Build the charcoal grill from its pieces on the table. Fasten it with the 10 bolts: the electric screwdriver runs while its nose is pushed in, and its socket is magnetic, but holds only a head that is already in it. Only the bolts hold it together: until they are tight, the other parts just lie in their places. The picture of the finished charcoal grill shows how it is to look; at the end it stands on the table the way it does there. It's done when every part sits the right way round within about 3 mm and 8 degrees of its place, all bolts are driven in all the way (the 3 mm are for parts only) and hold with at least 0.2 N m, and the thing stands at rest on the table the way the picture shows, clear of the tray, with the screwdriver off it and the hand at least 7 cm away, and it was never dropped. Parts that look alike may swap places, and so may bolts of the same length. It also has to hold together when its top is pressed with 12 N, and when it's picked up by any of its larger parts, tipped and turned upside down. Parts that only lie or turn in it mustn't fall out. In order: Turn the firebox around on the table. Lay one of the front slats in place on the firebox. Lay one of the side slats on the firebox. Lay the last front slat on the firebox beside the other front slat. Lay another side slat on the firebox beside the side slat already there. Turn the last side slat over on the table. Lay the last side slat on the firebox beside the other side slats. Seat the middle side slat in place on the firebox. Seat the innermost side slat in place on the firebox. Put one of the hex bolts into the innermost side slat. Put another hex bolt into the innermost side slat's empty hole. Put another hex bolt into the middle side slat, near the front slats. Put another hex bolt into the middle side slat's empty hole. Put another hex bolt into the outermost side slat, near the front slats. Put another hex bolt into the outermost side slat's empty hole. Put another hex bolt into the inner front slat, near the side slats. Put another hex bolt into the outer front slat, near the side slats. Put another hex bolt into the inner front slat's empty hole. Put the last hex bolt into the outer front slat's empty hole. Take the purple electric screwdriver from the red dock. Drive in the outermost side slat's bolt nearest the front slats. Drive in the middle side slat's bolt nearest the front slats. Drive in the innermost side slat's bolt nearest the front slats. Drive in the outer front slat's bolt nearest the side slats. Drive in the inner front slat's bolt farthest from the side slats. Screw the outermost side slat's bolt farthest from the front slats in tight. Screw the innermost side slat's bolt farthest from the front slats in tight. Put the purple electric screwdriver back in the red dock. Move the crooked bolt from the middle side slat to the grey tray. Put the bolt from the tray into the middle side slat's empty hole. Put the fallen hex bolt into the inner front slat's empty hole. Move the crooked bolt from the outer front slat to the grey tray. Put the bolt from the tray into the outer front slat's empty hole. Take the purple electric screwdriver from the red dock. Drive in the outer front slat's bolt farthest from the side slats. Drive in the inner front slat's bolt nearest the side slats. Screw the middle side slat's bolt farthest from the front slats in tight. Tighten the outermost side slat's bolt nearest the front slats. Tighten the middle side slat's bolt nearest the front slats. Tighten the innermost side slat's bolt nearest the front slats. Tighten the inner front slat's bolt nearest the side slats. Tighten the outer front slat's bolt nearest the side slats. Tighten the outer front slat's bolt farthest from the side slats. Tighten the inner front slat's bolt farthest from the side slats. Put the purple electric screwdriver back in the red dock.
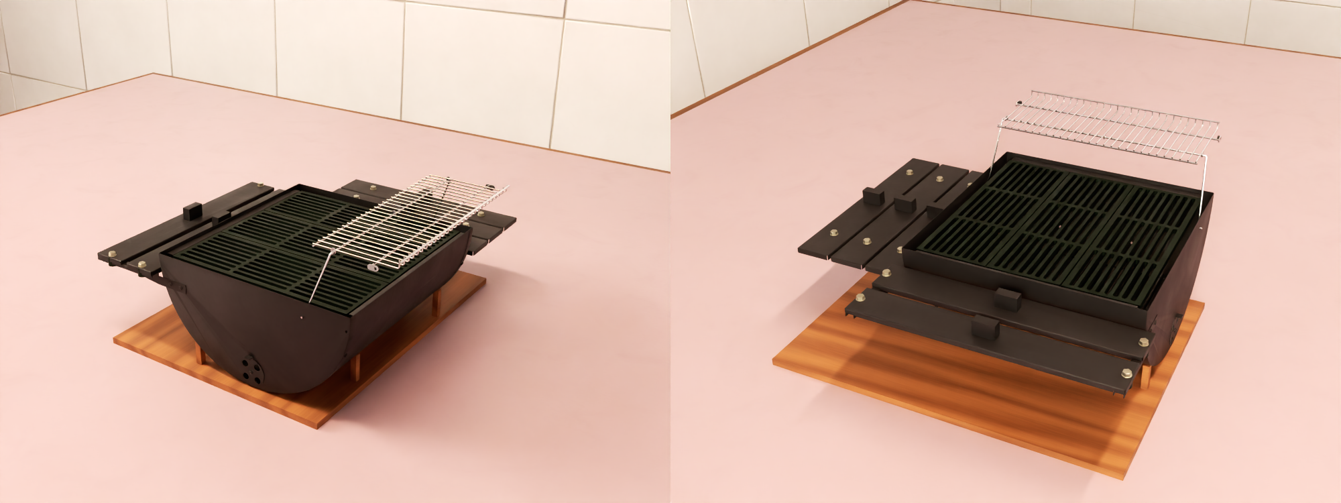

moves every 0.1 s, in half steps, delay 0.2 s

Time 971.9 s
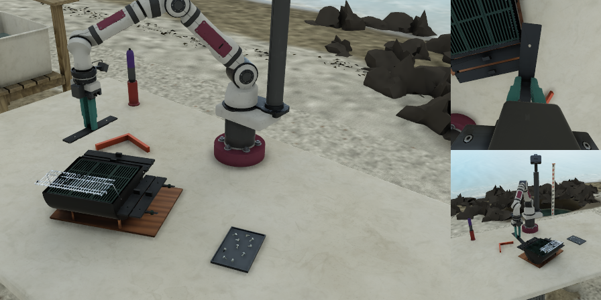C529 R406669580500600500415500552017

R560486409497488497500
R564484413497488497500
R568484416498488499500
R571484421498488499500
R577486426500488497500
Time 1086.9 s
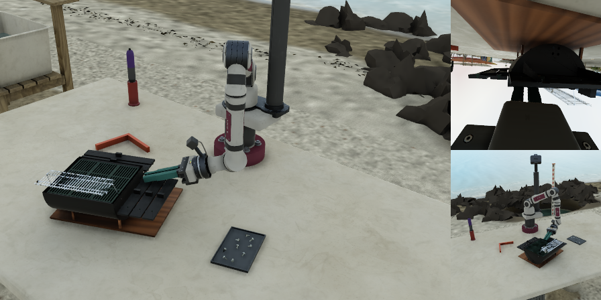C529 R447689546404528508492499400006

hold
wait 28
R500500500503500503500
R500500500505500504500
R500500500505498504500
R501498498503498503500
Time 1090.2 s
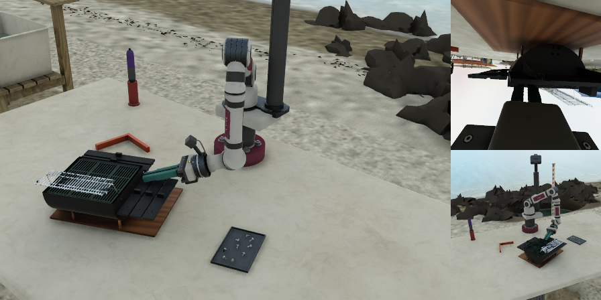C529 R447689546404528508492501400006

hold
R500502500
hold
R500504500
hold
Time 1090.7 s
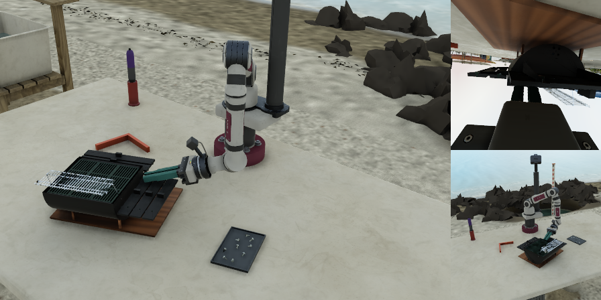C529 R447689546404527508492503400006

hold
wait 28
R500500500
R500498500494502501500
R500498500492502501500
hold
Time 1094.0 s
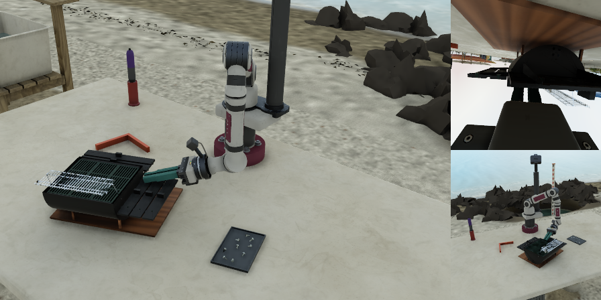C529 R447689546404526508492501400006

hold
R500502500
R500504500
hold
hold
hold
